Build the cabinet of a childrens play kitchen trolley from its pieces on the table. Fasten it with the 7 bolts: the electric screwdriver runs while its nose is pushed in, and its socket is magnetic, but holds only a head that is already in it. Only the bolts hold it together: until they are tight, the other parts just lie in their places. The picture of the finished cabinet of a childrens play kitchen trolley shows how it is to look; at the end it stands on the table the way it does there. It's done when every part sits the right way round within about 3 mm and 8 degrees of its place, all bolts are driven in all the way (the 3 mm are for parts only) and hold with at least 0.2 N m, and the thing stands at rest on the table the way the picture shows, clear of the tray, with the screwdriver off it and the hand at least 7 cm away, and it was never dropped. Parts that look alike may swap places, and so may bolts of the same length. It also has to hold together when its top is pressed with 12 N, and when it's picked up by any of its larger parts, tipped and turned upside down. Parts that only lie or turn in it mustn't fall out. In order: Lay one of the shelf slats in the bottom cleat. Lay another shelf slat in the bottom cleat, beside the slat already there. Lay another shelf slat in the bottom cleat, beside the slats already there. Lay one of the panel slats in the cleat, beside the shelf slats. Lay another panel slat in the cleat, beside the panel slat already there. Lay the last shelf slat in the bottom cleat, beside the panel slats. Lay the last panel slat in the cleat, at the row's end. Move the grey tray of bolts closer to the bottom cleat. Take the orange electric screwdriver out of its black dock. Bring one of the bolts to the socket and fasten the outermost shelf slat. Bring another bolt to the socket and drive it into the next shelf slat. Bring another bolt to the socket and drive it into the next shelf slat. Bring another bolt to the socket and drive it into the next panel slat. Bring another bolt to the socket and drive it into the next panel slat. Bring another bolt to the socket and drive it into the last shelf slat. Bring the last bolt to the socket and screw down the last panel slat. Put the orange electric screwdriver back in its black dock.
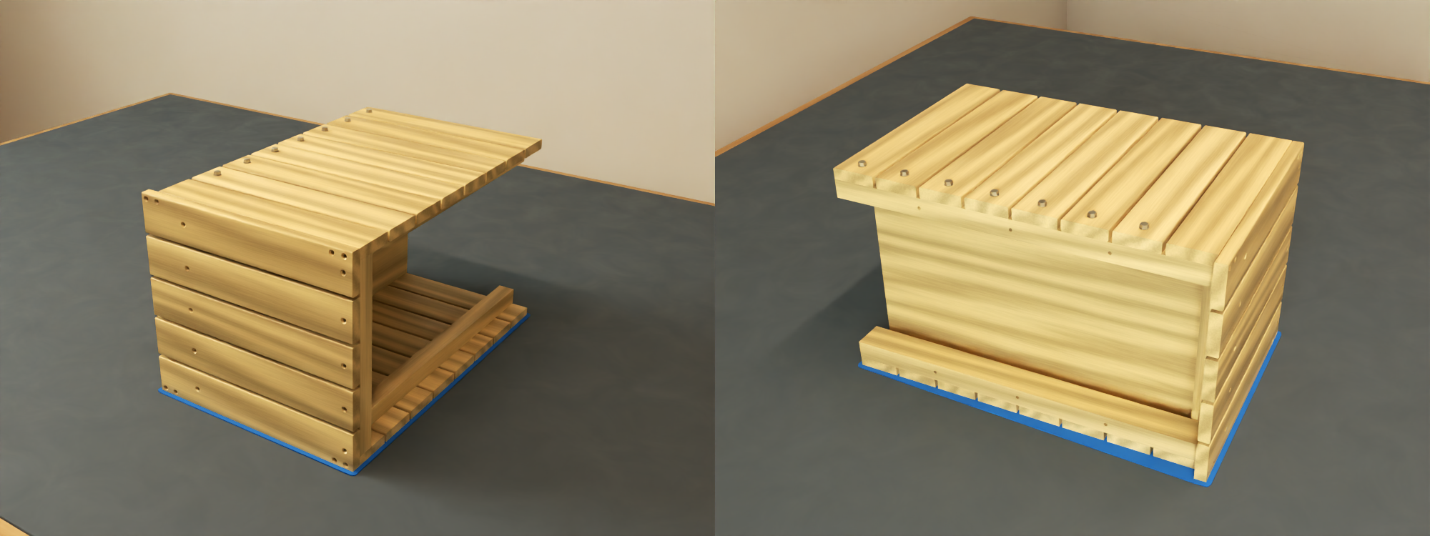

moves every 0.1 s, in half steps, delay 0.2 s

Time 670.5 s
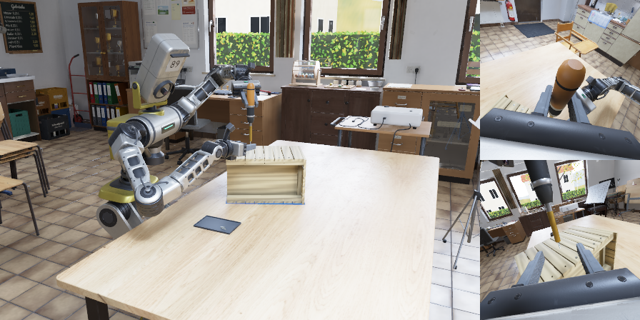C517 R507604635559511580581501441070e429624543 L512566637520551416403500476030e475548749

R491500489 L500540500
L499536503
L499526503
R500500500 L501516502
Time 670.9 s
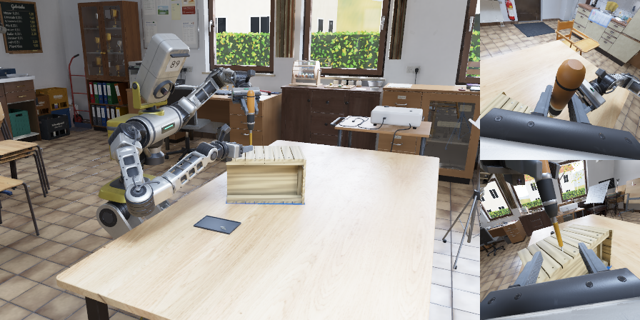C517 R504604631559511580581501441070e423622539 L512574637520551416403500476030e476550750

hold
hold
L500498500
hold
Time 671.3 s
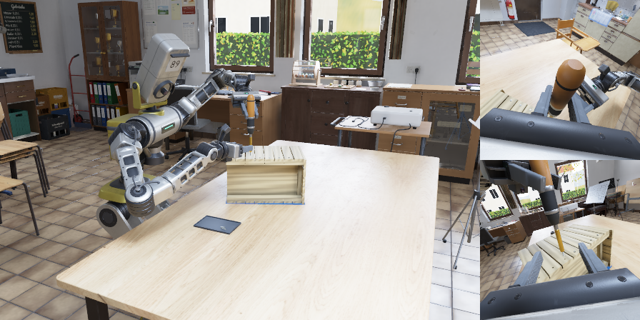C517 R504604631559511580581501441070e423622539 L512577637520551416403500476030e477551751

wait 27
L497500499
L497502499
L497504497
L497506497
L498506494
L498508496
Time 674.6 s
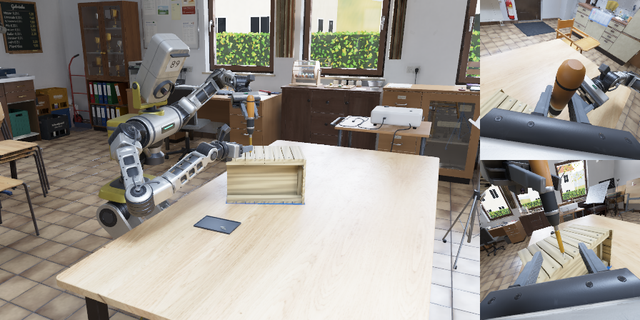C517 R504604631559511580581501441070e423622539 L512577636520551416403500476030e477551751

L499508498
L500506500
hold
L498502501
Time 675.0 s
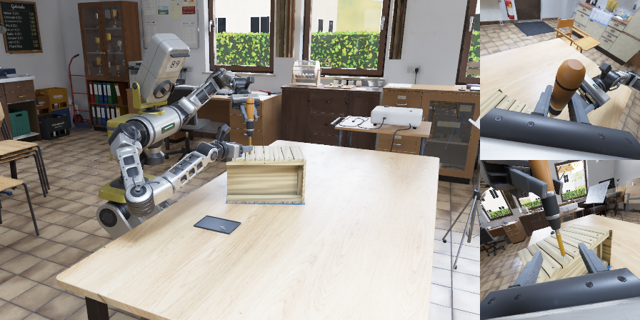C517 R504604631559511580581501441070e423622539 L511579636520551416403500476030e477551750

hold
hold
hold
hold
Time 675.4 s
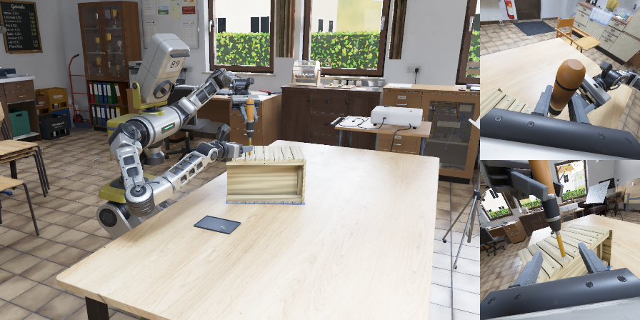C517 R504604631559511580581501441070e423622539 L511580636520551416403500476030e477551750

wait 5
L501500502
L501502502
L501506502
L500508500
L500508500
L500508500
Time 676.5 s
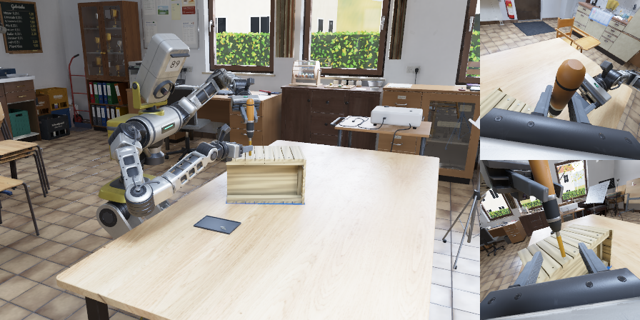C517 R504604631559511580581501441070e423622539 L511581636520551416403500476030e477551750

L500512500
L500514500503500501500
L500514500
L500514500
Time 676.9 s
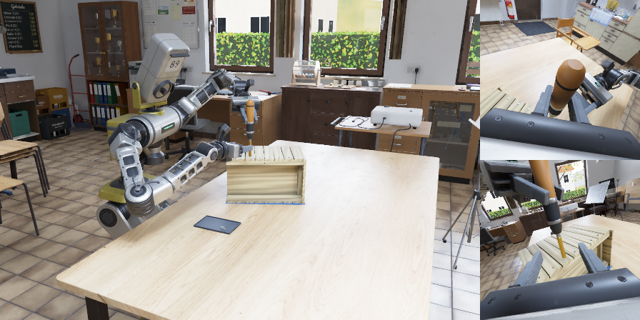C517 R504604631559511580581501441070e423622539 L511582636521551416403500476030e477552750

L500514500
L501514502
hold
hold
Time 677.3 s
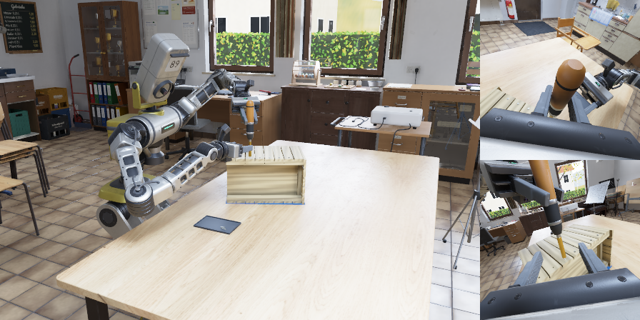C517 R504604631559511580581501441070e423622539 L511582636521551416403500476030e477552750

L500514500
hold
L500514500
L498514501
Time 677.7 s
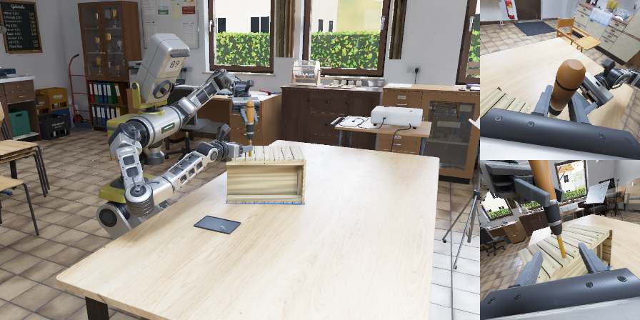C517 R504604631559511580581501441070e423622539 L511582636521551416403500476030e477552750

hold
hold
L500514500
hold
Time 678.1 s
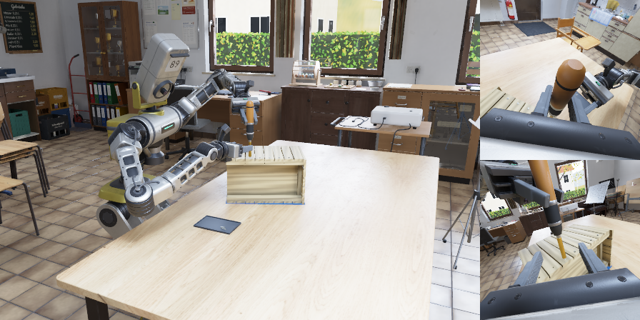C517 R504604631559511580581501441070e423622539 L511583636521551416403500476030e477552751

L501514502
hold
hold
hold
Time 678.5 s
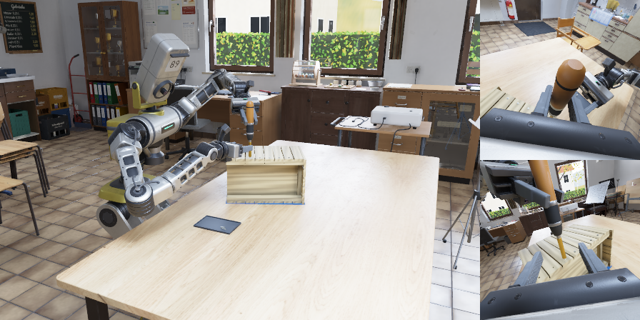C517 R504604631559511580581501441070e423622539 L511583636521551416403500476030e477552751

hold
L500514500
L500516500
hold
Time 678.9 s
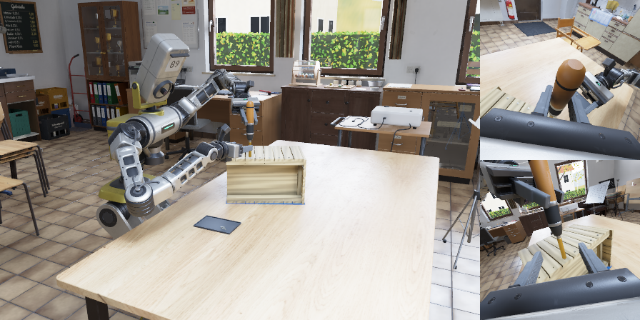C517 R504604631559511580581501441070e423622539 L511583636521550416403500476030e477552751

L500516500
Le500494494
hold
hold
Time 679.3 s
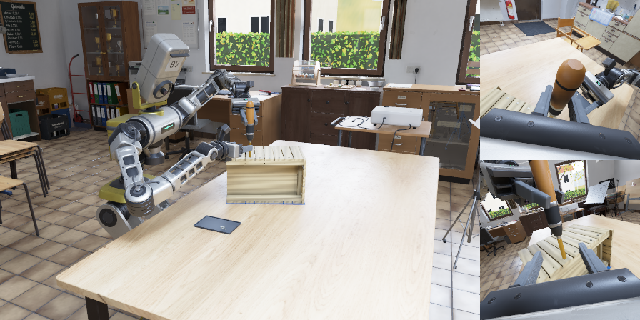C517 R504604631559511580581501441070e423622539 L511583636521551416403500476030e478552751

hold
L500516500
hold
hold
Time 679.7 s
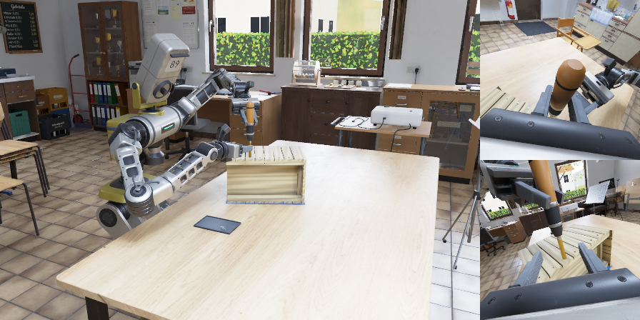C517 R504604631559511580581501441070e423622539 L511583636521551416403500476030e477551750

L500516500
hold
L498516501
hold
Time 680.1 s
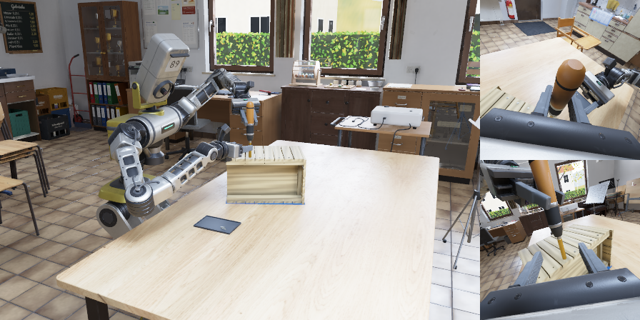C517 R504604631559511580581501441070e423622539 L511583636521551416403500476030e477551750

L500516500
hold
L500516500
hold
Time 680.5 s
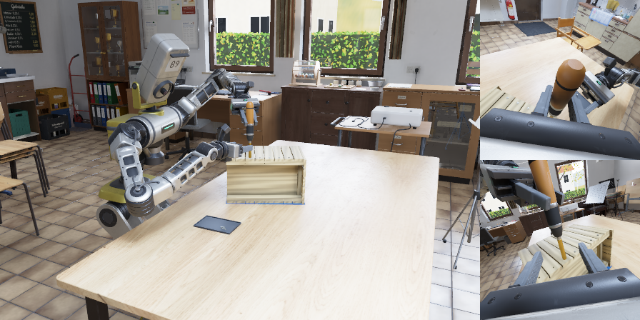C517 R504604631559511580581501441070e423622539 L511584636521551416403500476030e477551750

L500516500
hold
hold
L500516500
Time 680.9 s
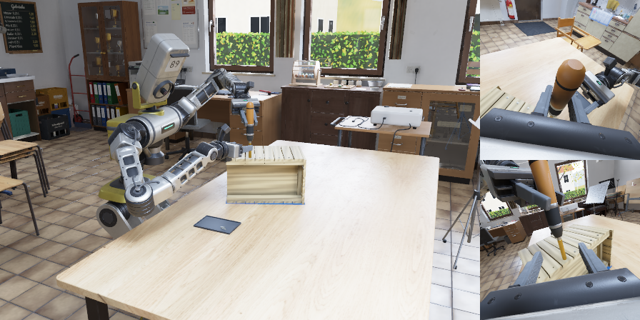C517 R504604631559511580581501441070e423622539 L511584636521551416403500476030e477551750

hold
hold
hold
L500518500
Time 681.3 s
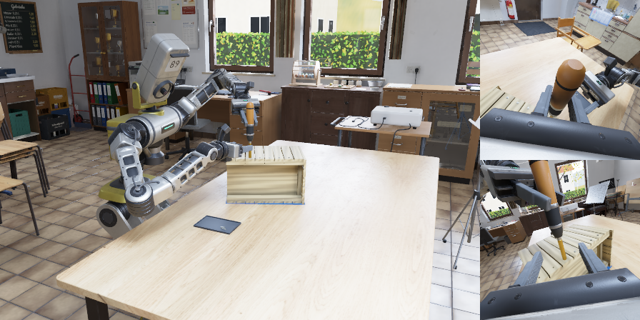C517 R504604631559511580581501441070e423622539 L511584636521551416403500476030e477551750

hold
hold
hold
hold
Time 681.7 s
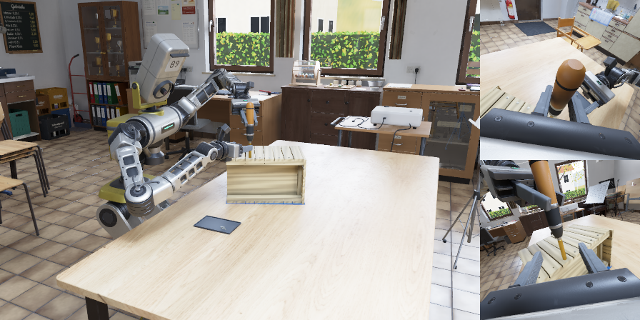C517 R504604631559511580581501441070e423622539 L511584636521551416403500476030e477551750

hold
hold
hold
hold
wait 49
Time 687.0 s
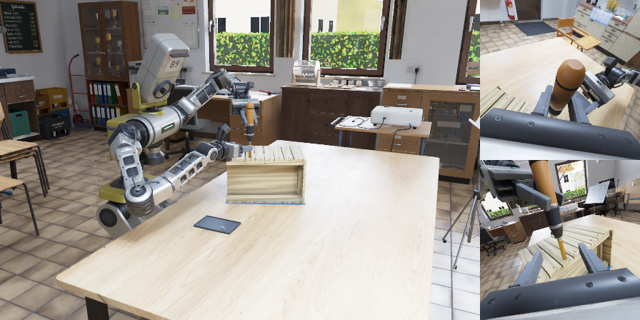C517 R504604631559511580581501441070e423622539 L511584636521551416403500476030e477551750

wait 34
R501500497 L500516500
R497496493497500499500 L500512500
R493496483490498497500 L500506500
R489504472479496496500 L500498500
R488522461464494491500 L499490498
R490544450447488487500 L496478500500502500500
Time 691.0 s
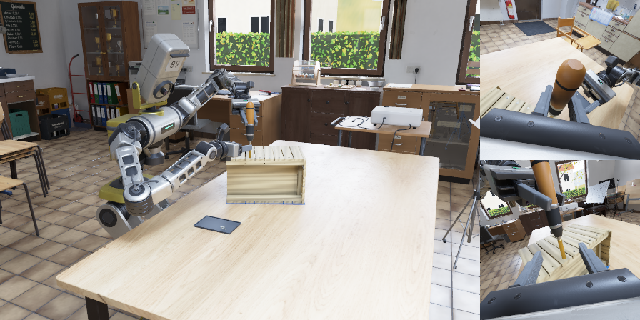C517 R503603630558513580581498441070e422620538 L511583636521551416403500476030e477551750

R491562441436482485503 L492460501
R490570433429476484500 L488448503500502500500
R491574430427470485467 L485446500500504500500
R491572430428464488500 L480440499
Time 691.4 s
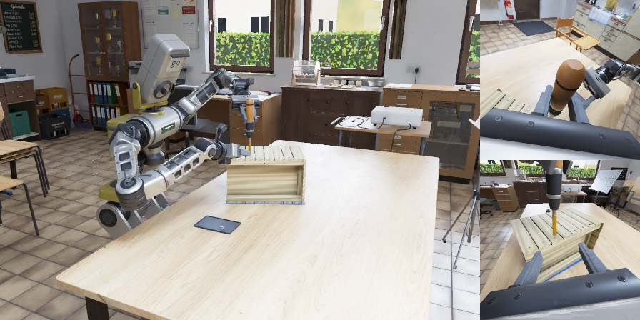C517 R501612619554536576584472454072e418613533 L511579636520551416403500477030e477551750

R489570431430460492460 L477438501499506498500
R488568434430456494472 L477438501499506498500
R488568434434452497488 L478444500498506501500e490484496
R489568431438448502500 L481448501498506501500
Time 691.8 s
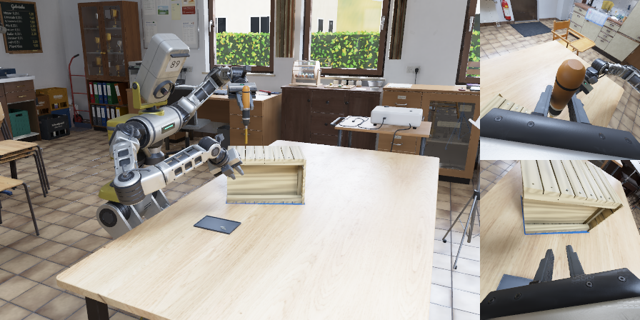C517 R498627604541569560587450498021e418608532 L507566636517551416402500480030e475549750

R488568429440446507500 L483458501500504500500
R487568427444442510500 L487470501500502500500
R486564430450442514500 L491480499
R488556438455448516500 L497490499
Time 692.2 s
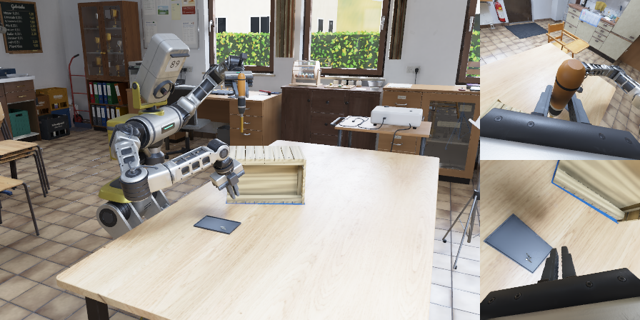C517 R496642589522591534577462552008e424606533 L502556636514551415401500484030e473546749

R491546452465456514500 L500496500
R494532466477470512500
R495518478486482508500
hold
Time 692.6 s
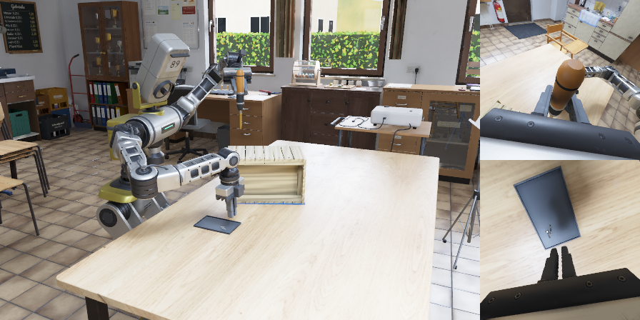C517 R493655576503600507551492586008e429606536 L501553636514551415401500484030e473545749

R498502501
hold
hold
R500500500
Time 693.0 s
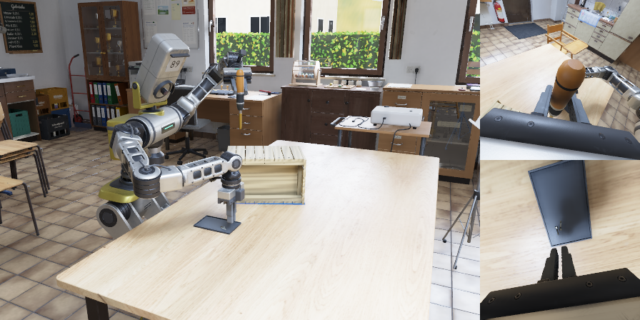C517 R492657573500600501544499590008e431606536 L501553636514551415401500484030e473545749

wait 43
R493504503
R482510509500500500503
R470518517
R461522520
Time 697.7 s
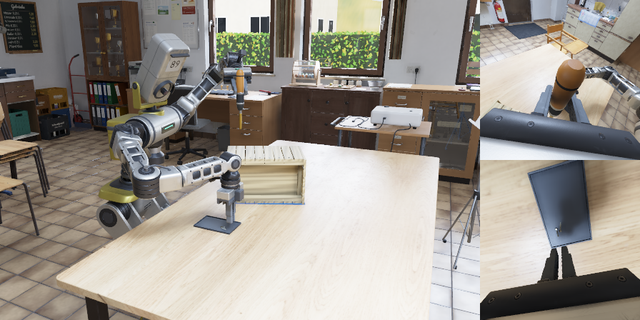C517 R491658574500600501545499590008e430606536 L501553636514551415401500484030e473545749

R462524518
R469526515
R482522509
R492516506500500500505
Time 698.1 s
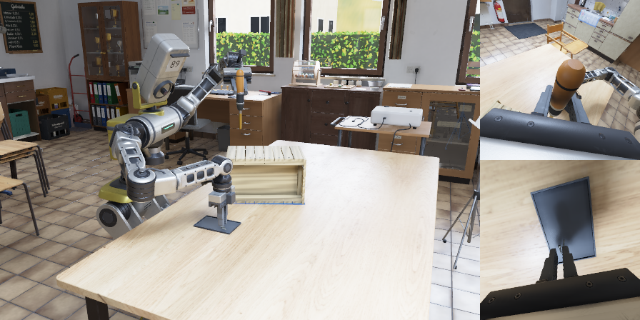C517 R484662578500600501545499590011e426608535 L501553636514551415401500484030e473545749

R499510503
R500506500
R500504500500500500497
hold
